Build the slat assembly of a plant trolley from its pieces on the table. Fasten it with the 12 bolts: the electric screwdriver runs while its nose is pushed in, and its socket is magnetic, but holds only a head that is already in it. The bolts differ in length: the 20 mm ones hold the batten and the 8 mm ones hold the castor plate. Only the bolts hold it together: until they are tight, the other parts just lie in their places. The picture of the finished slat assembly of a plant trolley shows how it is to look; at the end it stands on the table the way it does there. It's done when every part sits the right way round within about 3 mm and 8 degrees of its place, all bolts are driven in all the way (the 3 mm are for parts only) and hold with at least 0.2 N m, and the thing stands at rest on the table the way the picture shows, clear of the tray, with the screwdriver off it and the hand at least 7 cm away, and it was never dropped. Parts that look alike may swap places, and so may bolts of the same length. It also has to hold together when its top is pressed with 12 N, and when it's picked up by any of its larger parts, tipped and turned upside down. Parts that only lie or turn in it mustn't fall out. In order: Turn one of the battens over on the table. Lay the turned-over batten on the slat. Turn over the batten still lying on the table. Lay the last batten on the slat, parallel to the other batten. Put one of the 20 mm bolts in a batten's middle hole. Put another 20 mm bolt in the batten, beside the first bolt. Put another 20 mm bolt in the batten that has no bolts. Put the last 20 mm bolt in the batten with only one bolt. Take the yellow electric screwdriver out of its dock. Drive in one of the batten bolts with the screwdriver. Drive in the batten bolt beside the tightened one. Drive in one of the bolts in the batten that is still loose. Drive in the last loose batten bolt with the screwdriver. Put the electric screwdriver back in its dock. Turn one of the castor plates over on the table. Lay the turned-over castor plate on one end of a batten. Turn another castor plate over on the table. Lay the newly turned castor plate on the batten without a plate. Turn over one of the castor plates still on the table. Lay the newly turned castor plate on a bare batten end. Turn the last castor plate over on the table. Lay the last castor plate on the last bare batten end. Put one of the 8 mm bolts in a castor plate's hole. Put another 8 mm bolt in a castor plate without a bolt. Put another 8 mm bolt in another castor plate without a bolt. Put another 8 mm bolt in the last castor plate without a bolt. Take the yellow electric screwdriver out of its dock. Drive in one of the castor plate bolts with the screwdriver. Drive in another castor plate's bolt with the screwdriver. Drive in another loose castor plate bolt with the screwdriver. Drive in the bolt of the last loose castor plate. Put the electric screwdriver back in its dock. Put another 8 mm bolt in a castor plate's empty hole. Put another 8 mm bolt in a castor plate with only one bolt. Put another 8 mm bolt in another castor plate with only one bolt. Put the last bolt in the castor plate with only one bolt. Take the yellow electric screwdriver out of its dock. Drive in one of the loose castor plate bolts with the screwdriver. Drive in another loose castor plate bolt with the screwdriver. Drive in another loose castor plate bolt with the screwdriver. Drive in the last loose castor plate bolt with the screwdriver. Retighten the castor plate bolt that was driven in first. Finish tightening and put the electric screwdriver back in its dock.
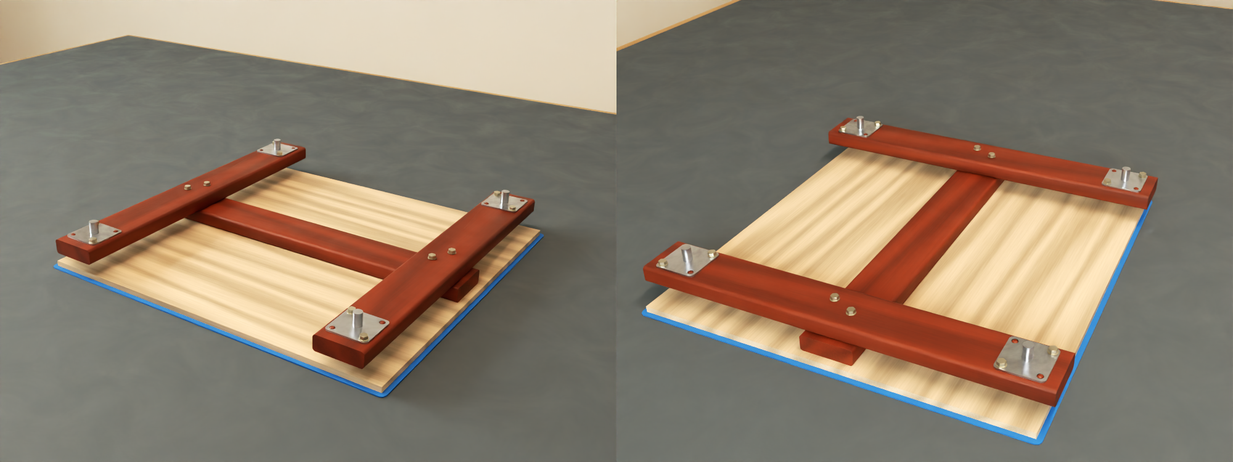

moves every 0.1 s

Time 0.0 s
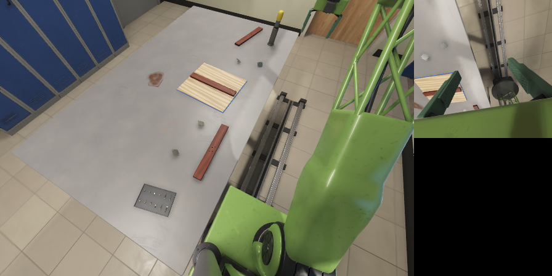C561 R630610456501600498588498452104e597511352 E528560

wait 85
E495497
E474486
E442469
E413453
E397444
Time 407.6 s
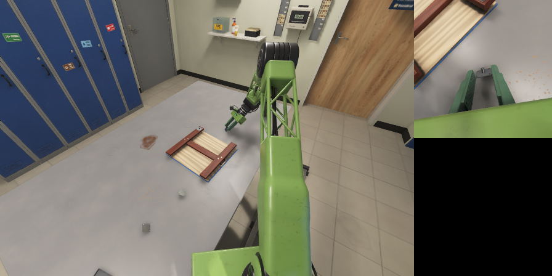C543 R535684474436575482472499596033e566552410 E495542

R506502502
R506503502
R506504502
R505503502
R505504502
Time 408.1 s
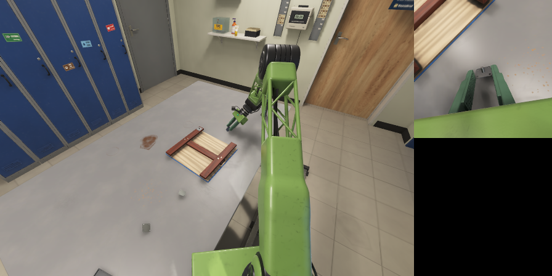C543 R538685476436575482472499596033e568554411 E495542

R505504502
R506504502
R506504501
R505504501501500496500
R504503501502500492500
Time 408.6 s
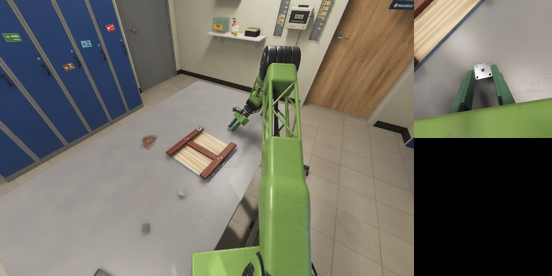C543 R541688476438576482472499596033e569555412 E495542

R503501501504500488500
R504502501505500484500
R504502501505500482500
R504502502506500482500
R504503501506500482500
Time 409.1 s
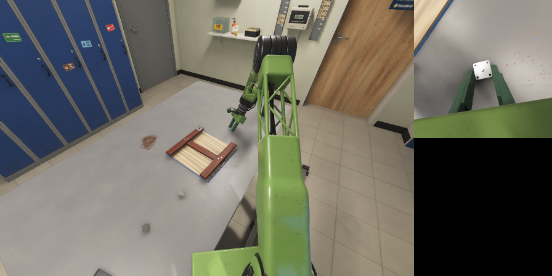C543 R544689477465593491472499596033e560546407 E495542

R504502501505500481500
R504502501505500481500
R503502501505500482500
R503502501505500484500
R503502502504500487500
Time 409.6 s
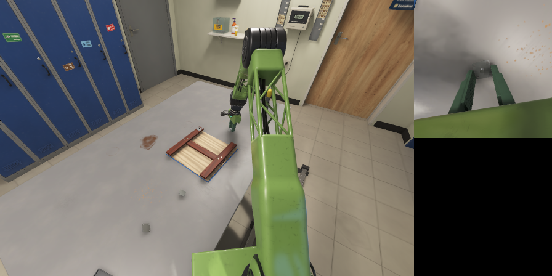C543 R545690477493600499472499596033e549540404 E495542

R501501500502500492500
R500501500
hold
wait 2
R500500500
R500499500
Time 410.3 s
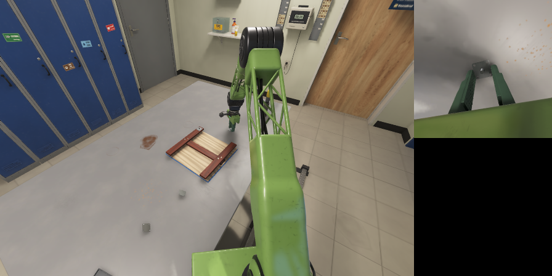C543 R545690477500600501471499596033e546540404 E495542

hold
R500499501
R500500501500500500508
hold
hold
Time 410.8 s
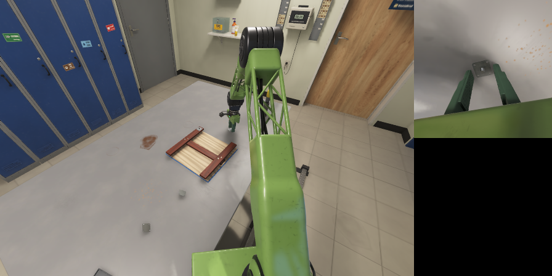C543 R545689478500600501471499596041e546540404 E495542

hold
R500497500
R500489500
R499483500500500500513
R497483499
R496488499
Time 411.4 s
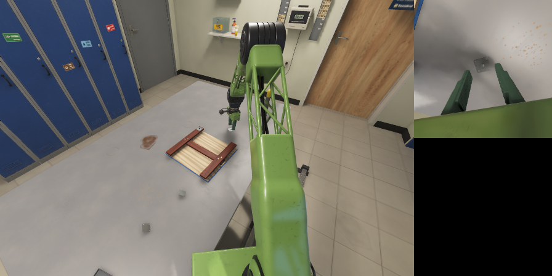C543 R545683478500600501471499596055e546536401 E495542

R497494499
hold
hold
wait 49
R500500500500503500500
R500500500500509500500
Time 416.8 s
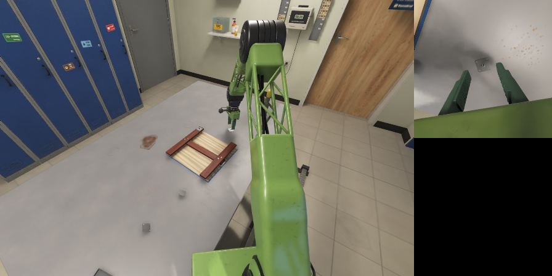C543 R544682477501600501473499596054e545535400 E495542

R501500500500517500500
R501500500500524500500
R500500500500528500500
R499500501500529500500
R500500501500529500500
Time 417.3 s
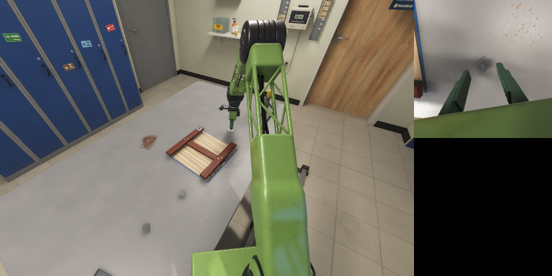C543 R544682477501600501519499598054e545535400 E495542

R500500500500529500500
R500500500500529500500
R500500500500529500500
R500501500500530500500
R500500500500530500500
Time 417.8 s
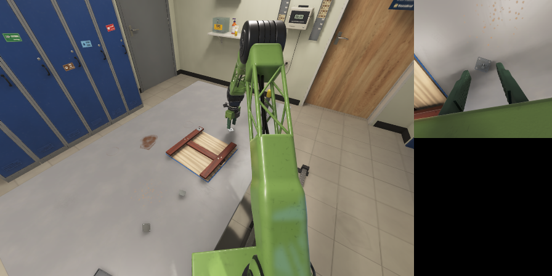C543 R543682478502600500565499576054e545535400 E495542

R500500500500529500500
R500500500500528500500
R500500500500524500500
R500500500500517500500
R500500500500510500500
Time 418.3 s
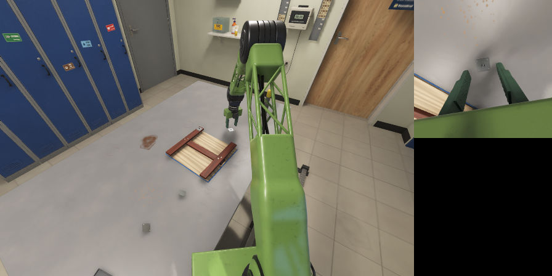C543 R543682478502600499595499532054e545535400 E495542

R500500500500505500500
hold
hold
hold
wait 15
R500500500500503500500
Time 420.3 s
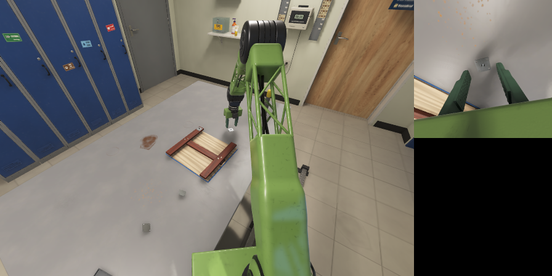C543 R543682478502600499596499528054e545535400 E495542

R500500500500509500500
R500500500500517500500
R500500500500524500500
R500500500500527500500
R500500500500529500500
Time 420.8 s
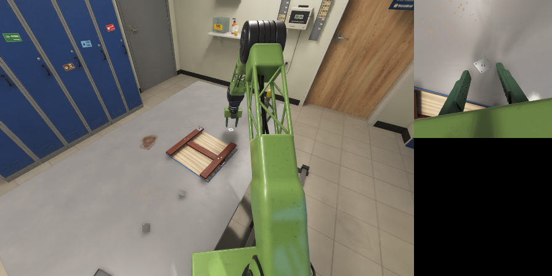C543 R543682478501600499600499498054e545535400 E495542

R500500500500529500500
R500500499500529500500
R500500499500529500500
R500500500500529500500
R500501500500529500500
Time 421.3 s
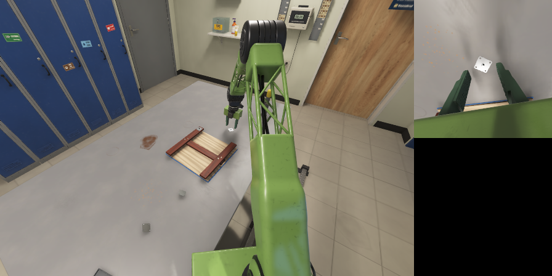C543 R543682478501600498583498445054e546535400 E495542

R500501500500529500500
R500500500500529500500
R500500500500528500500
R500500500500524500500
R501500500500518500500
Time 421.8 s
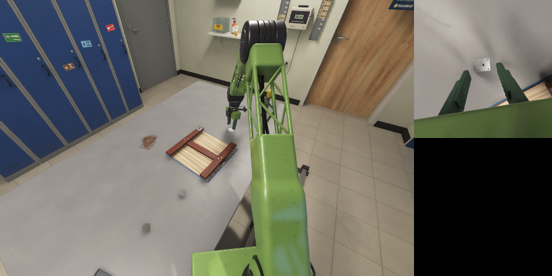C543 R543682478500600498542498409054e546535400 E495542

R501500500500510500500
R500500500500504500500
hold
hold
hold
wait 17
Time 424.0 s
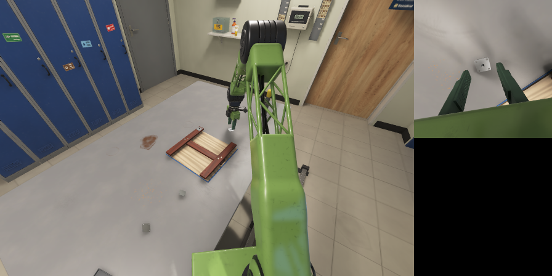C543 R544682479500600498529498404054e546535400 E495542

R500501500500500500474
R501508501
R503515501500501500467
R503517501
R502513500500500500493
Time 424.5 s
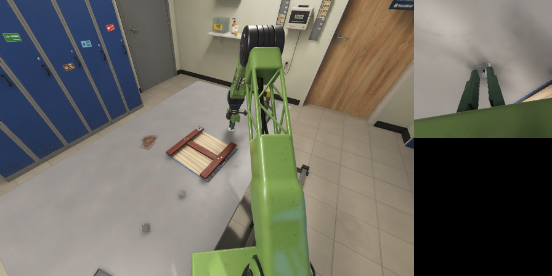C543 R545688479500600498529498404013e546538403 E495542

R500510500
R500508500
R500506500
R500505500
R500503500
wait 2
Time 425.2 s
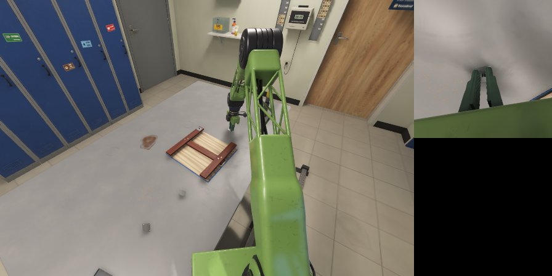C543 R545691479500600498529498404013e546541404 E495542

R500503500500500500500
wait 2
R500503500500500500493
R500503500500500500493
R500503500500500500493
R500502500
